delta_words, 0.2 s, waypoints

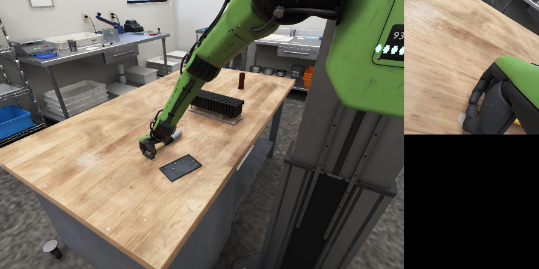R -237 607 765, -7 100 -4, -71 -2 70, 0, tips 17 36 106, 19 53 108, 6 44 65, -10 42 57. Base. Camera 606, 0 54 84, 100 0 0

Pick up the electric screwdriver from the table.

R up 1 tipnear 1 open 7t500494500i499510500m500501504r500499505 B500500500
